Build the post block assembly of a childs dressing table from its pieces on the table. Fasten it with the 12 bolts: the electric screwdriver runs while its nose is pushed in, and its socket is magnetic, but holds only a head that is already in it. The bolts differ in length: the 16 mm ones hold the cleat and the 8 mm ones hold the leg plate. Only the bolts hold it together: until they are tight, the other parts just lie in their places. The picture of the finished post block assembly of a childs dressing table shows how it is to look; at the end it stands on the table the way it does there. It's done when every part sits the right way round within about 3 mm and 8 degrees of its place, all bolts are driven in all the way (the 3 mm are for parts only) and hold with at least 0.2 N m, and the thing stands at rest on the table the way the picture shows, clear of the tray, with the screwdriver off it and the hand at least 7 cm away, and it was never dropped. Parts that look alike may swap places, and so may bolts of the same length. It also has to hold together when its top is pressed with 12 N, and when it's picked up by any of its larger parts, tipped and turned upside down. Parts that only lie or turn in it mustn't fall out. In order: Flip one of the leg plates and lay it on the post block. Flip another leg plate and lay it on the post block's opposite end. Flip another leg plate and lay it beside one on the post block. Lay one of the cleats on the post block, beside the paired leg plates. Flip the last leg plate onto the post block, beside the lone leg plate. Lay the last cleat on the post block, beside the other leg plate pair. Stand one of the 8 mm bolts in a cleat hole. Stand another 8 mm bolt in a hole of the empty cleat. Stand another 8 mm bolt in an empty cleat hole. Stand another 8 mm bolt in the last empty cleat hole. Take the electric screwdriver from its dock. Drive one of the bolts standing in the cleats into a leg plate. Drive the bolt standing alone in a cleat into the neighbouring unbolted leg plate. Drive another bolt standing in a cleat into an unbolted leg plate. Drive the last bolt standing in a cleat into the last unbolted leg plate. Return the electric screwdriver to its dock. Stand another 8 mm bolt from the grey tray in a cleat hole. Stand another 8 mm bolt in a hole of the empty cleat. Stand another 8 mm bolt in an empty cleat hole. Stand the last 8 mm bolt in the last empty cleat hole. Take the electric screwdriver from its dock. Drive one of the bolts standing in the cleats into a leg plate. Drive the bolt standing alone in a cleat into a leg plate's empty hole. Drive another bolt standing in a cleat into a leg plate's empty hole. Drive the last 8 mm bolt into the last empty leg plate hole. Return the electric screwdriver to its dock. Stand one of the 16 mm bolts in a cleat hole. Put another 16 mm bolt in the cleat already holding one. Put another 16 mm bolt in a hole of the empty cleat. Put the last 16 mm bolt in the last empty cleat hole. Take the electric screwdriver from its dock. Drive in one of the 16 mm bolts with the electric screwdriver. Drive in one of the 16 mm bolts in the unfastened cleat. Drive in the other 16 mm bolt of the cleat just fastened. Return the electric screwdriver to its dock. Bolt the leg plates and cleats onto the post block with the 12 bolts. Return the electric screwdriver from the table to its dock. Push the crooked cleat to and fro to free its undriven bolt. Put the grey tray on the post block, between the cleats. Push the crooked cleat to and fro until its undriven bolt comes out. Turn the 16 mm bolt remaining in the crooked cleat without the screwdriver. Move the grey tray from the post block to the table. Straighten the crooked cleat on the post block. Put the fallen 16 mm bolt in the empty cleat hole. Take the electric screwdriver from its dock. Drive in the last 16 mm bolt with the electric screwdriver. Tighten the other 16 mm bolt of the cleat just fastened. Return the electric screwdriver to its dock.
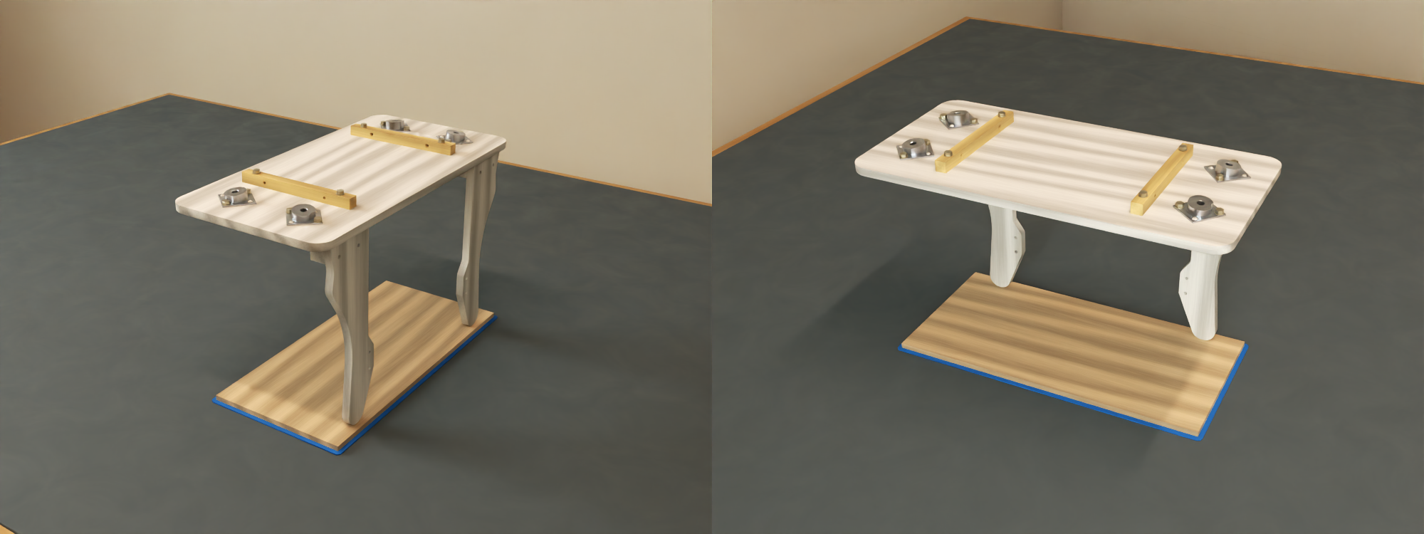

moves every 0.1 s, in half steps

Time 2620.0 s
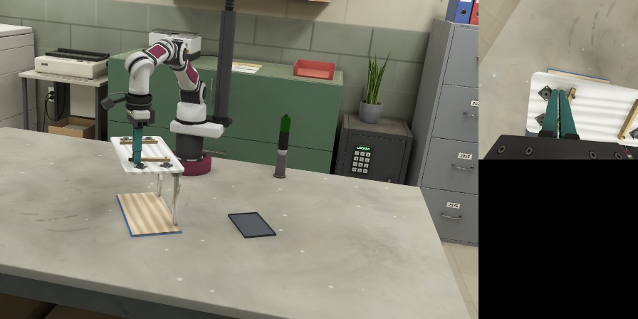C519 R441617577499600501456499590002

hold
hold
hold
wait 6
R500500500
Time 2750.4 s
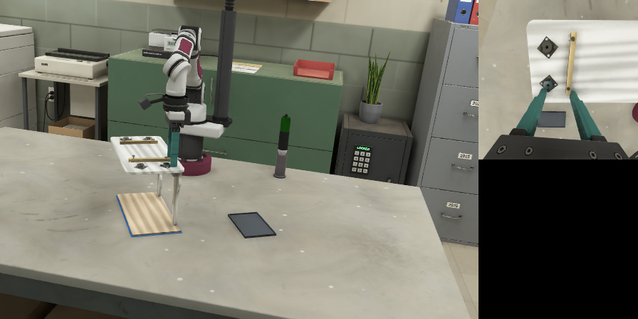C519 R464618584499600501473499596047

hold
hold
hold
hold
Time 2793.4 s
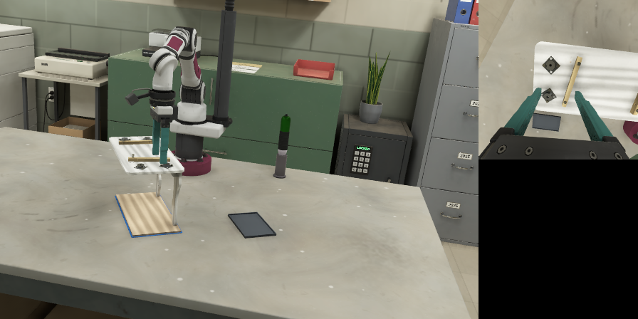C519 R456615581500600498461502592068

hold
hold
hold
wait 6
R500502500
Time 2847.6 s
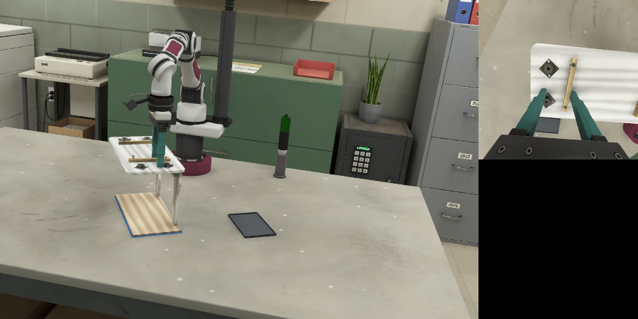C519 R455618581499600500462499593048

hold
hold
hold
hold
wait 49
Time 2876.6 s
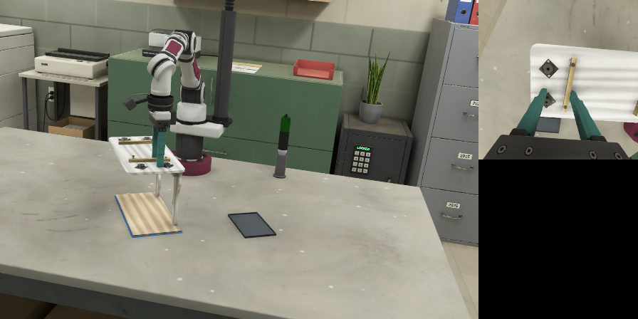C519 R455618581500600501463499593047

hold
hold
hold
hold
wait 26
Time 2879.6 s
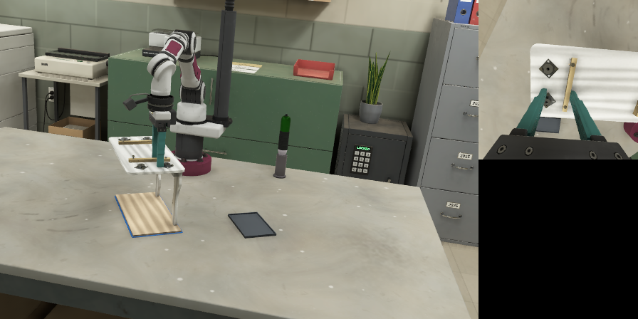C519 R455618581500600501463499593047

hold
hold
hold
hold
hold
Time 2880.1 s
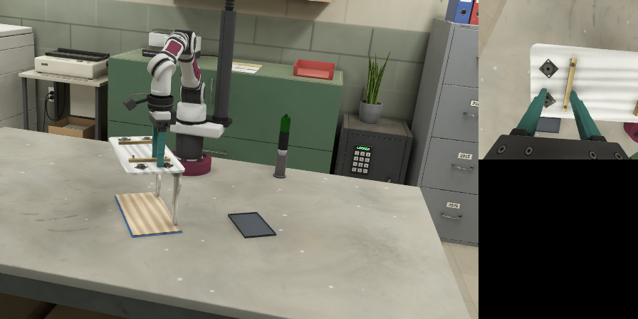C519 R455618581500600501463499593047

hold
hold
hold
hold
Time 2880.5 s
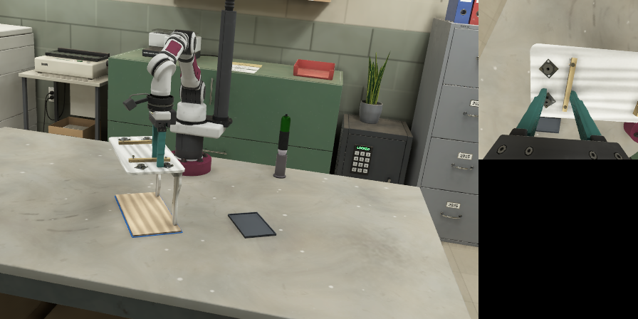C519 R455618581500600501463499593047

hold
hold
hold
hold
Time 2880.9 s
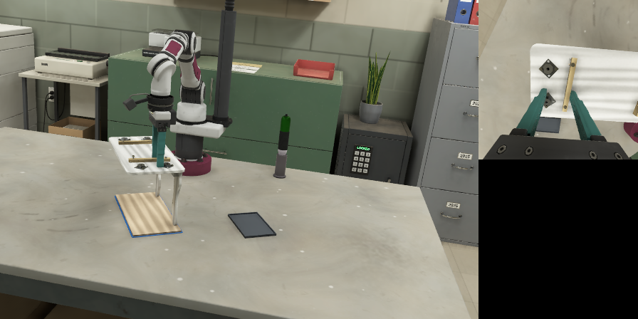C519 R455618581500600501463499593047

hold
hold
hold
hold
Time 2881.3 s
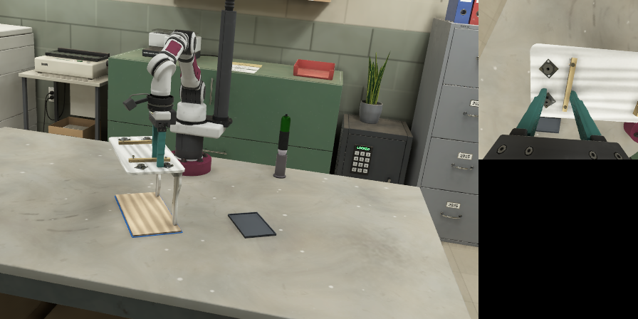C519 R455618581500600501463499593047

hold
hold
hold
hold
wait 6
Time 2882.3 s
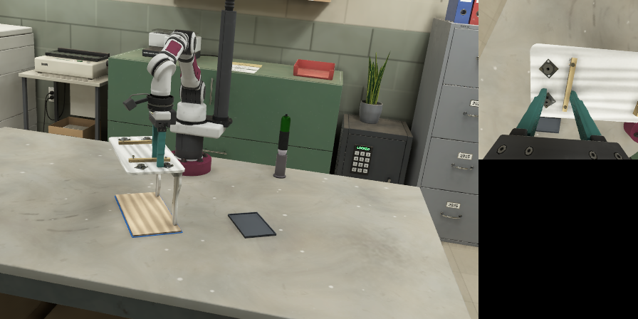C519 R455618581500600501463499593047

hold
hold
hold
hold
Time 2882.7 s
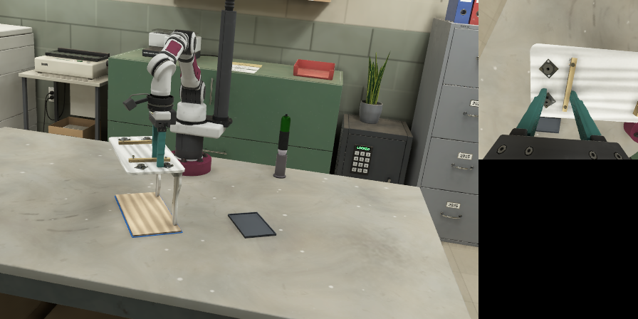C519 R455618581500600501463499593047

hold
hold
hold
hold
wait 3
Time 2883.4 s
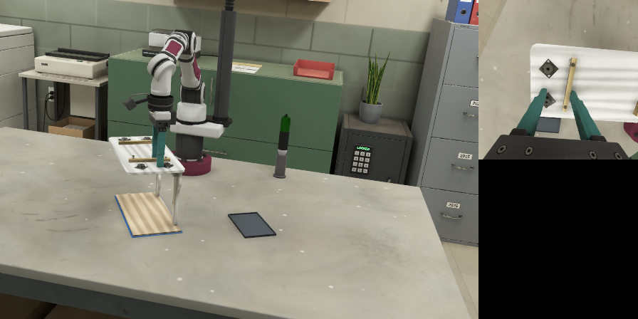C519 R455618581500600501463499593047

hold
hold
hold
hold
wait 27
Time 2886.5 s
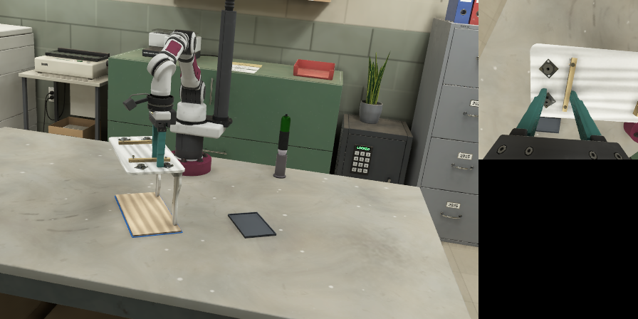C519 R455618581500600501463499593047

hold
hold
hold
hold
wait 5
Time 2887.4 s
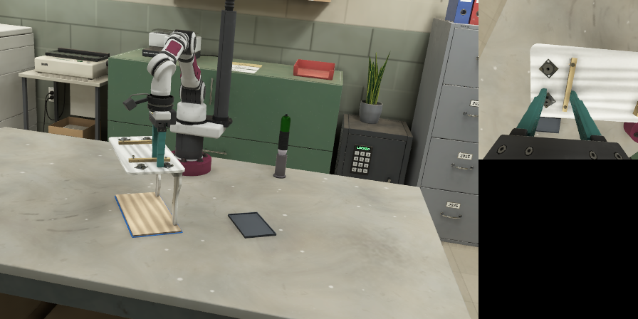C519 R455618581500600501463499593047

hold
hold
hold
hold
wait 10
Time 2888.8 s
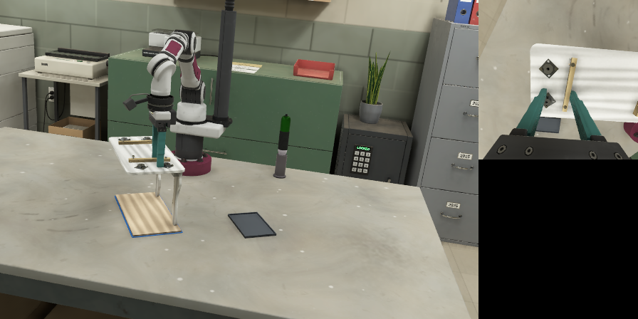C519 R455618581500600501463499593047

hold
hold
hold
hold
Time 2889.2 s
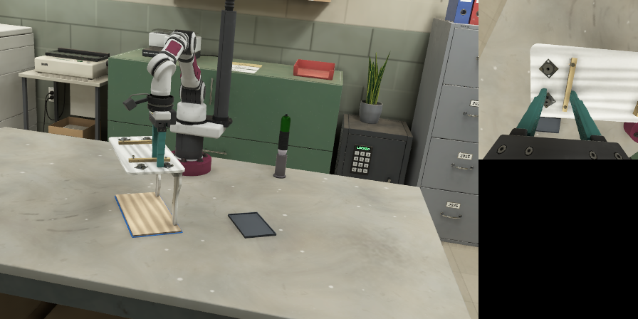C519 R455618581500600501463499593047

hold
hold
hold
hold
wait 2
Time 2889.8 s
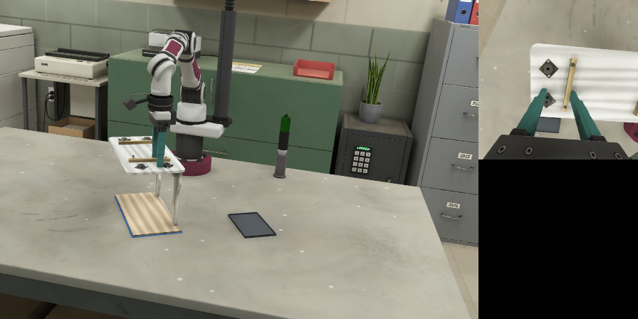C519 R455618581500600501463499593047

hold
hold
hold
hold
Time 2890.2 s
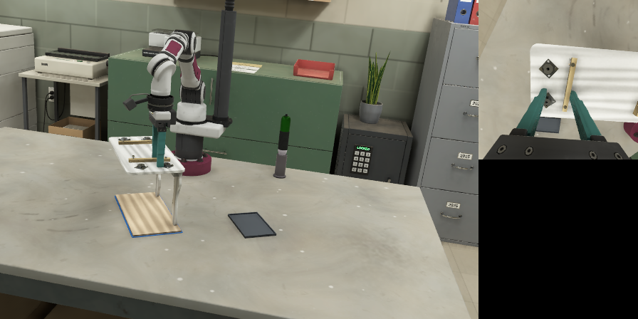C519 R455618581500600501463499593047

hold
hold
hold
hold
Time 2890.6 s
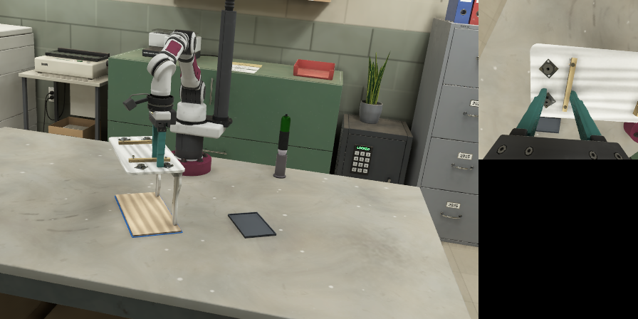C519 R455618581500600501463499593047

hold
hold
hold
hold
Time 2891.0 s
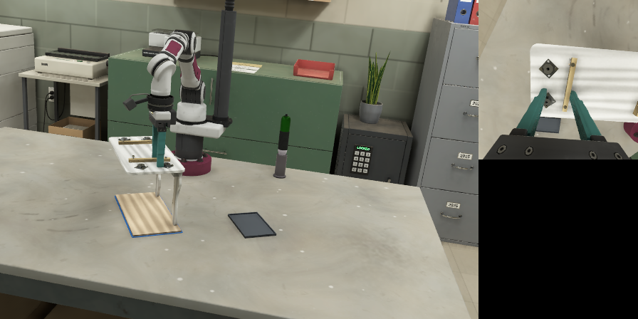C519 R455618581500600501463499593047

hold
hold
hold
hold
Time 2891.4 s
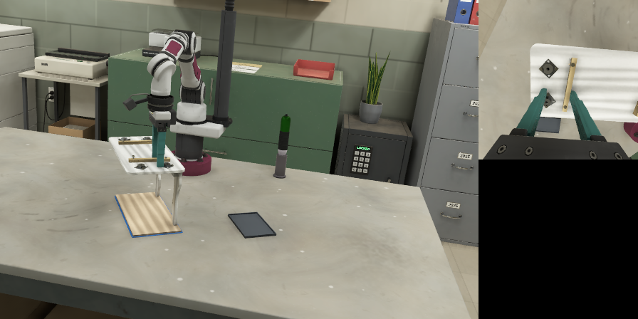C519 R455618581500600501463499593047

hold
hold
hold
hold
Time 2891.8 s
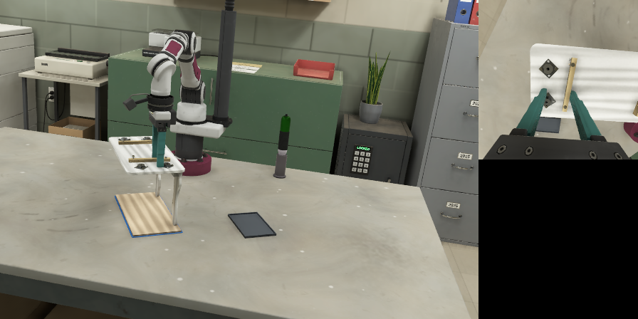C519 R455618581500600501463499593047

hold
hold
hold
hold
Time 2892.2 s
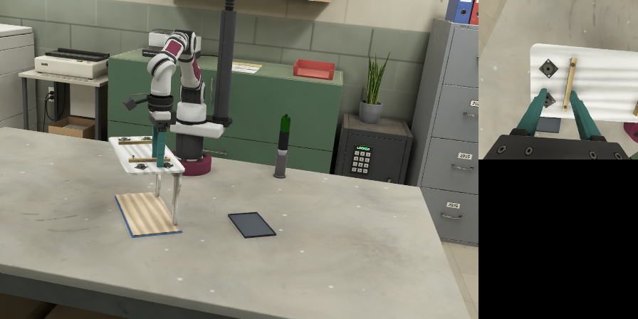C519 R455618581500600501463499593047

hold
hold
hold
hold
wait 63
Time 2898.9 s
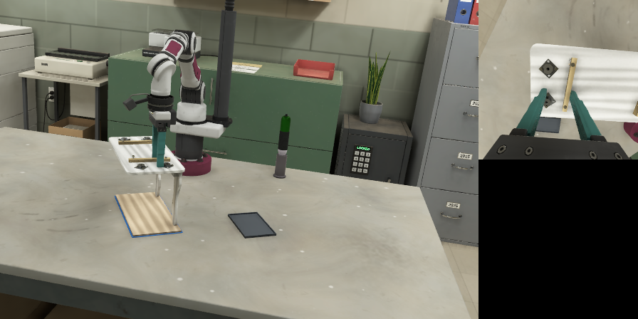C519 R455618581500600501463499593047

hold
hold
hold
hold
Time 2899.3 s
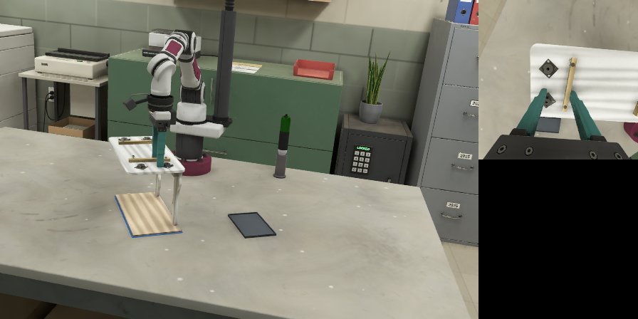C519 R455618581500600501463499593047

hold
hold
hold
hold
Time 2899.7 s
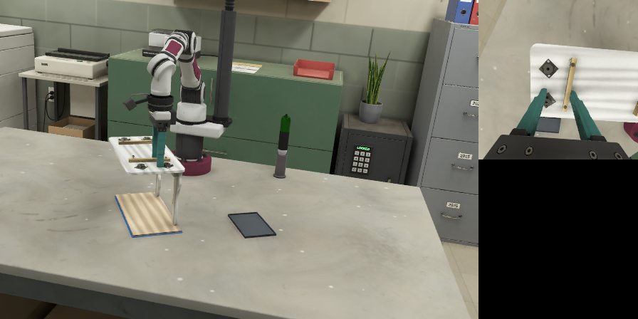C519 R455618581500600501463499593047

hold
hold
hold
hold
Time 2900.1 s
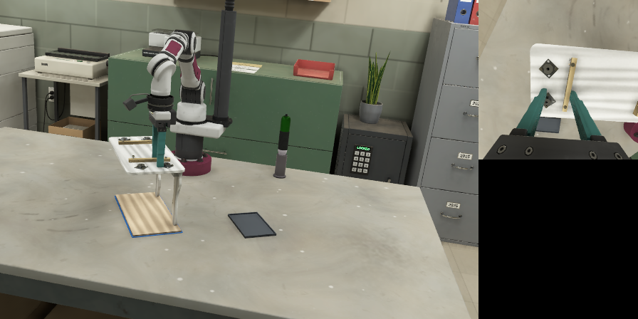C519 R455618581500600501463499593047

hold
hold
hold
hold
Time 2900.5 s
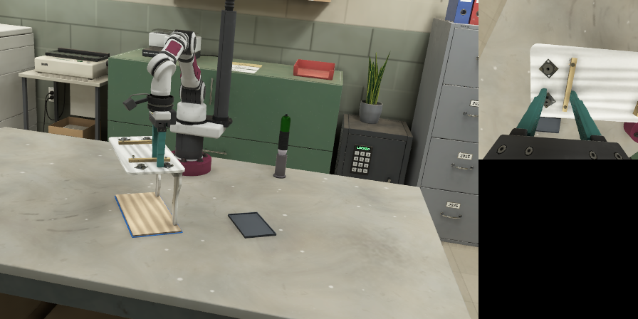C519 R455618581500600501463499593047

hold
hold
hold
hold
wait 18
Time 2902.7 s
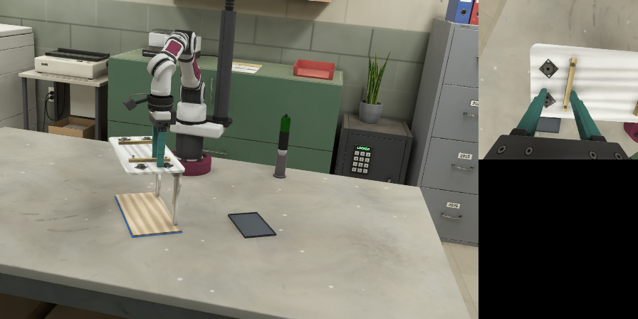C519 R455618581500600501463499593047

hold
hold
hold
hold
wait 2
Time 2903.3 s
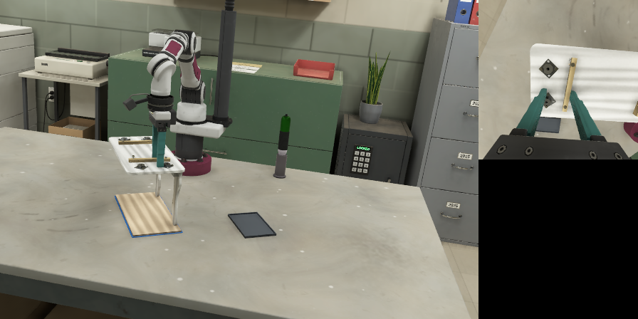C519 R455618581500600501463499593047

hold
hold
hold
hold
hold
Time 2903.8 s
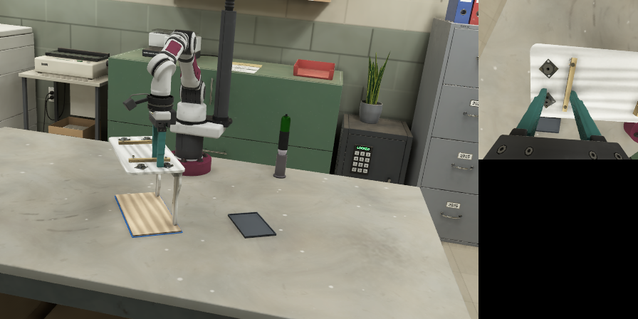C519 R455618581500600501463499593047

hold
hold
hold
hold
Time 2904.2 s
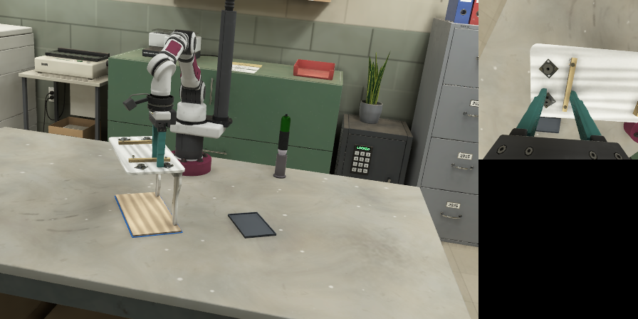C519 R455618581500600501463499593047

hold
hold
hold
hold
